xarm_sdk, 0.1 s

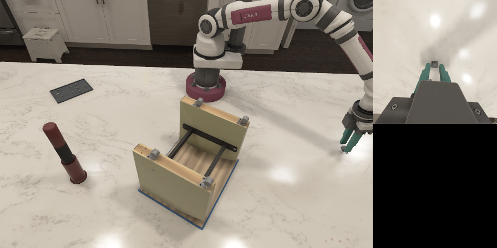R 316 454 33, 0 17 -99, -100 4 1, 23. Camera 796 -96 610, -69 2 -72, -1 100 4
arm.set_servo_cartesian([315.9, 454.4, 33.4, 179.7, 9.8, -92.5])
arm.set_gripper_position(247)

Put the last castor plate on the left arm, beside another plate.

arm.set_servo_cartesian([316.9, 455.3, 23.4, 179.8, 10.0, -92.5])
